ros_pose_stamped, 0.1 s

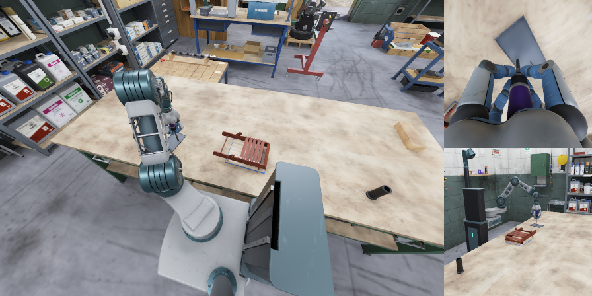R 397 -428 110, 2 0 -100, -3 -100 0, 20, tips 0 -19 155, 19 0 155, 0 20 155, -19 0 154. Base. Head -75 54. Camera -41 92 773, 15 -57 -81, -97 -26 0
pose: {position: {x: 0.3968, y: -0.4278, z: 0.1101}, orientation: {x: 1.000, y: -0.014, z: 0.009, w: 0.002}}
gripper: {position: 0.0201}
thumb: {thumb_x: 0.0000, thumb_y: -0.0193, thumb_z: 0.1552}
index: {index_x: 0.0192, index_y: 0.0000, index_z: 0.1554}
middle: {middle_x: 0.0000, middle_y: 0.0198, middle_z: 0.1552}
ring: {ring_x: -0.0190, ring_y: 0.0000, ring_z: 0.1541}
base: {forward: 0.0000, left: 0.0000, turn_left: 0.000}
head: {pan: -1.310, tilt: 0.942}

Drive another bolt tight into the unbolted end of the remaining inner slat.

pose: {position: {x: 0.3964, y: -0.4279, z: 0.1100}, orientation: {x: 0.994, y: 0.104, z: 0.010, w: 0.001}}
gripper: {position: 0.0047}
thumb: {thumb_x: 0.0010, thumb_y: 0.0047, thumb_z: 0.1412}
index: {index_x: -0.0197, index_y: -0.0070, index_z: 0.1259}
middle: {middle_x: 0.0050, middle_y: -0.0142, middle_z: 0.1322}
ring: {ring_x: 0.0130, ring_y: -0.0080, ring_z: 0.1321}
base: {forward: 0.0001, left: 0.0000, turn_left: 0.000}
